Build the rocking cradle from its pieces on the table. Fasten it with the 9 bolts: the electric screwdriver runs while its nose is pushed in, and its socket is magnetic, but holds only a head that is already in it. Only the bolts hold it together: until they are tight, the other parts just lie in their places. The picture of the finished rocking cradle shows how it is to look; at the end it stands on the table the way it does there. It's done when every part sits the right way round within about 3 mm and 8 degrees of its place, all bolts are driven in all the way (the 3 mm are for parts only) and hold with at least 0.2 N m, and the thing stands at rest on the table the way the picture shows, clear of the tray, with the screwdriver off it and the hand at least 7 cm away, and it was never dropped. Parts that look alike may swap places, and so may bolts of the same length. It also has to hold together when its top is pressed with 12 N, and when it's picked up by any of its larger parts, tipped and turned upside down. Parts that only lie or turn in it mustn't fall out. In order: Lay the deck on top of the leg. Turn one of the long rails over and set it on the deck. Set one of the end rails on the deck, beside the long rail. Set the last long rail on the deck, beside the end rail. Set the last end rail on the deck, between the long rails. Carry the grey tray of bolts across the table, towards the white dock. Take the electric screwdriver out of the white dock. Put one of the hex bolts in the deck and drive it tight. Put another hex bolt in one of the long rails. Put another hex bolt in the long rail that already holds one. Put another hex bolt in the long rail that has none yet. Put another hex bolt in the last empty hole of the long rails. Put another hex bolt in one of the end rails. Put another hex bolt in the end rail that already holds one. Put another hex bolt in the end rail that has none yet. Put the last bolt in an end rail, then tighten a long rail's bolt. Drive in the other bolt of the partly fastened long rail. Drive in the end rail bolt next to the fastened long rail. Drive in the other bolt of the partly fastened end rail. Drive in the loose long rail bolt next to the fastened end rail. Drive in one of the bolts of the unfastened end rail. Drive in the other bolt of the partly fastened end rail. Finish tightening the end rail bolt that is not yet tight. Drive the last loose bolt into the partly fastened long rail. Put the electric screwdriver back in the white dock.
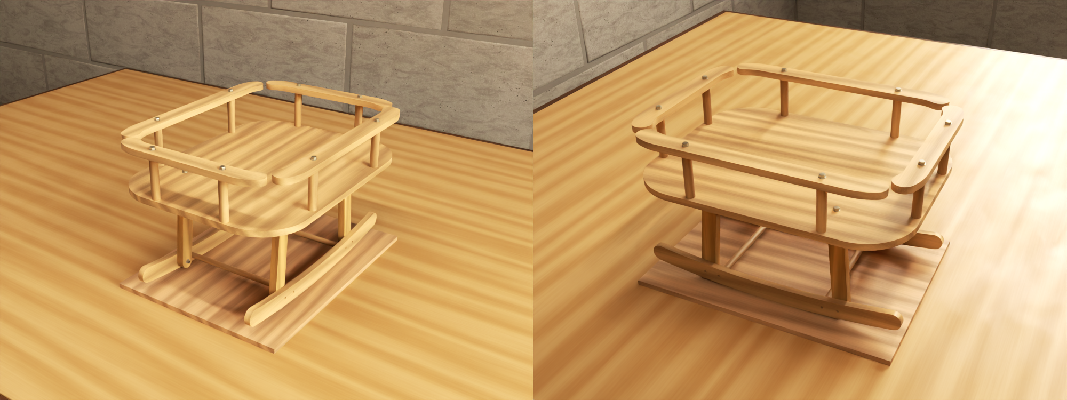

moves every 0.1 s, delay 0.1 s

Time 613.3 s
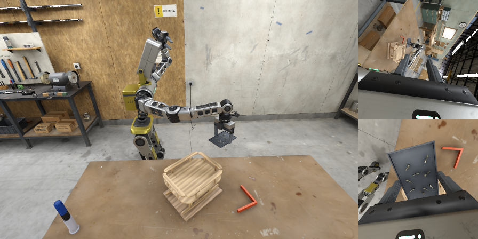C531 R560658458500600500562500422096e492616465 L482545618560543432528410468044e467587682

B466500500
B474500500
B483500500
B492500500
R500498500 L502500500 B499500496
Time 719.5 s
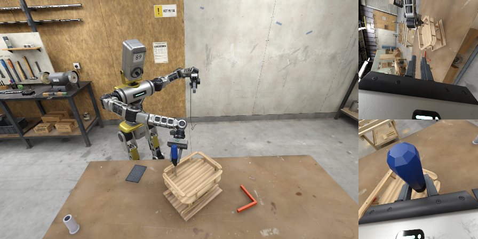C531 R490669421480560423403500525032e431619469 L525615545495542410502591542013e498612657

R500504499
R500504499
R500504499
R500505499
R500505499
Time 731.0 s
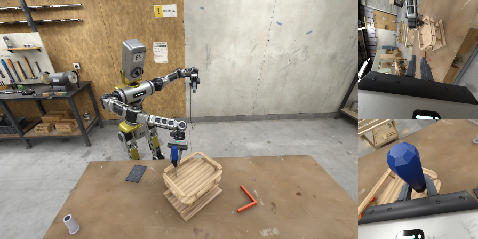C531 R490671421480560422403500525032e431621470 L525615545495542410503591542013e498612657

R500495499500494500500
R500481498
R500471498500499500500
R499463500
R499471502
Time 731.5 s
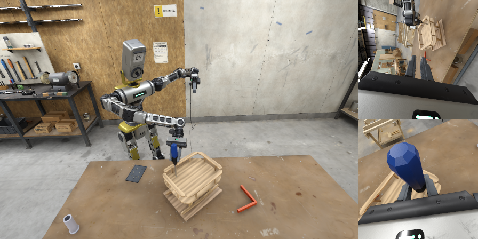C531 R490664421486560421402500518032e428615466 L526615544495542410502591542013e499612657

R500483501
R499487501
R496482501
R490479504500501500500
R482480508500502500500
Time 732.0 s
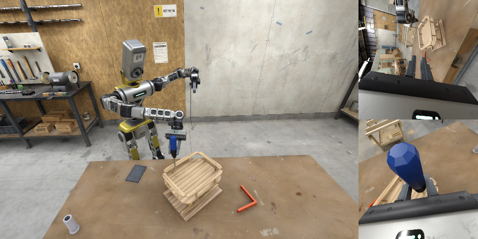C531 R489653421486560421402500518032e426609465 L526615544495542410502591542013e499612657

R472483512500503500500
R462486514500503500500
R456488514500503500500e468475484
R453489514e467466491
R453488513e465465495
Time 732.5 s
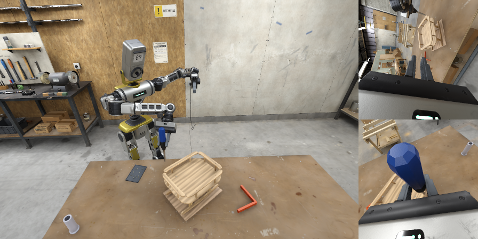C531 R473644428483560422402501522032e412598457 L526615544495542410503591542013e498612657

R454486510
R454485508501500501500e461475495
R453485509501499501500e459476498
R453484511500498501500
R454483512
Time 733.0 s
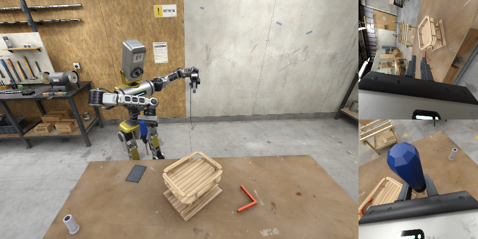C531 R447636434484560422402500521032e391583455 L526615544495542410502591542013e499612657

R458483510500499500500e459492499
R464485509e464488505
R473488508e473489507
R482492506500500501500
R490495503
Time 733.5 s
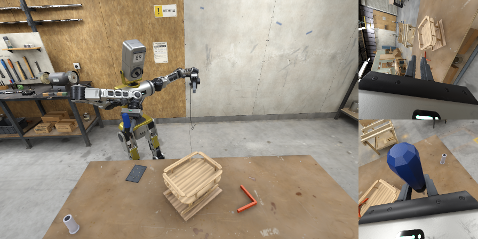C531 R427628440486560421402501518032e370578456 L525615544495542410502591542013e499612657

hold
hold
hold
hold
hold
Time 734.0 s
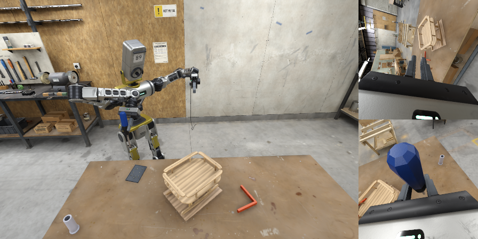C531 R424627441485560421402500518032e368578457 L526615544495542410502591542013e499612657

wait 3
B500500499
R498499500 L500500498 B500500494
R494499500500501500500 L499500495500501500500 B500500487
R490500499500502500500 L498500490500503500500 B500500480
R487500498500503500500 L497500487500503500500 B500500472
R486499498500503500500 L496500487500503500500 B500500465
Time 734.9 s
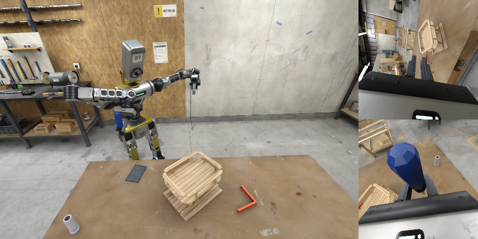C531 R415627440480560423403500525032e362579458 L524615536488542410506591542013e504614651

R485499499500503500500 L496500487500503500500 B500500458
R486499500500504500500 L496500487500503500500 B500500452
R487499501500504500500 L496500488500503500500 B500500446
R487499501500503500500 L495500489500503500500 B500500440
R488499502500502500500 L494499490500502500500 B500500435
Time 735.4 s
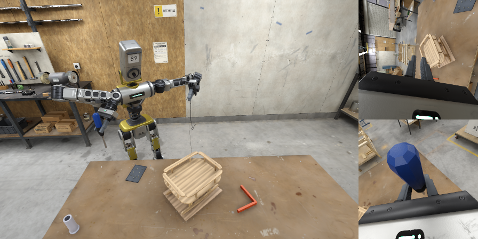C531 R384627441462560430412500548032e338581467 L513615508467542416515591540013e522618624

R490499502500502500500 L494499492500502500500 B500500431
R491499503500502500500 L495500493500502500500 B500500428
R492499503500502500500 L496500494500502500500 B500500425
R494499503500502500500 L496500495e501499494 B500500422
R495499503 L496500496500501500500 B500500420
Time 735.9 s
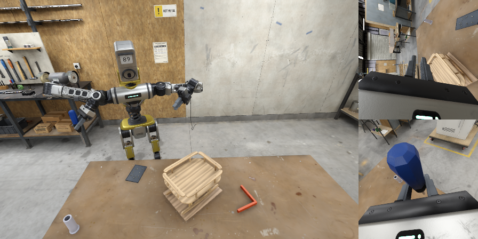C531 R345627453442561445431500573032e309584491 L488615477442543431527590533013e534621583

R496500503500501501500 L496501498 B500500418
R497500502 L497501499500501500500 B500500418
R499498502500501500500 B500500419
R500498501 B500500420
R502499499 L502499501 B500500422
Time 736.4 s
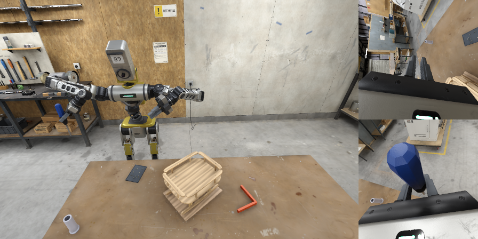C531 R311627479427560468459500591032e288584525 L454615454422543453536590522013e532621540

R502499498 L503499501499499500500 B500500424
R503499497500499500500 L504500501 B500500427
R504499497 L505500502500499500500 B500500431
R505499495500498501500 L507500502500498500500 B500500435
R505499493 L508500502500498500500 B500500440
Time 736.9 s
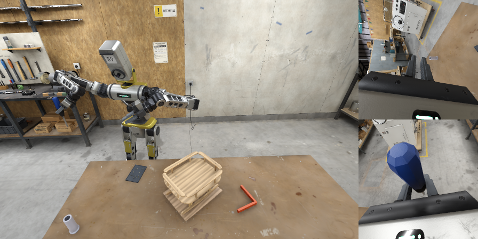C531 R291627507421561488485500599032e282583559 L422615445413543475541591512013e520621506

R505499492500498500500 L509500502500498500500 B500500446
R505499491499497500500 L510500501500498500500 B500500452
R506499490499497500500 L511500501500498500500 B500500458
R506498489500497500500e506495493 L512500501500497500500e507496512 B500500464
R505499488500497500500 L513500500500497500500 B500500472
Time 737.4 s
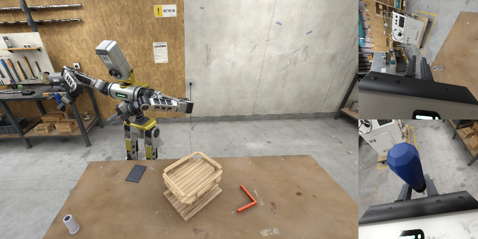C531 R283627524420560499499500600032e283581579 L404615444410543489542590505013e509618489

R505499488500497500500 L514499501500497501500 B500500479
R506499487500497500500 L514499501500497500500 B500500487
R506499486500497500500 L515500500500497500500 B500500494
R506499487500497500500 L514500500500497500500
R505499490500497500500 L511501500500497500500
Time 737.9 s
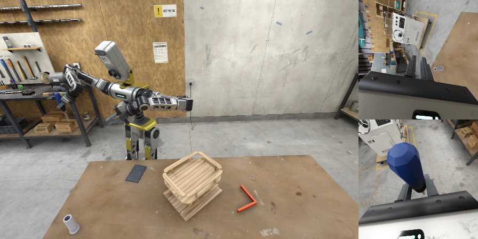C531 R283627524420560499499500600032e287579582 L404615444410542488542591505013e509614490

R503499494 L507501501
R501499497
R501499498 L502500500
hold
hold
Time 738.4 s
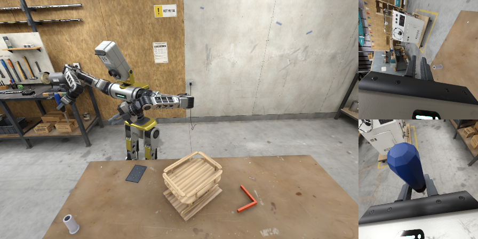C531 R284627521420561498497500600032e287578580 L407615444410542486542591506013e511612494

L500499500
hold
L500500500
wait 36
L500502500498500500500
L499506499495501499500
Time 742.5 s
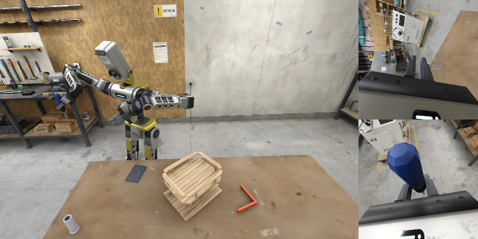C531 R284627521420561498497500600032e287578580 L407615444410542486542591506013e511612494

L497513499491502498505
L495523498485502498500
L494532498481503497500
L494539500478504496500
L495544504477505495500
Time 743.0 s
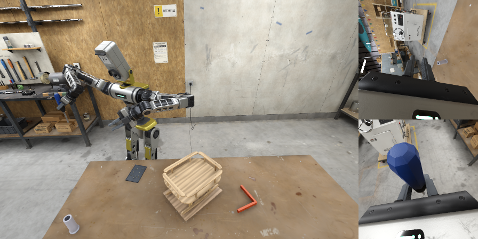C531 R284627521420561498497500600032e287578580 L405625443411541480544588484018e512611496

L496546510478505495500
L497547514480505495500
L498548515481506494500
L499548514483506494505
L501548514484505493500
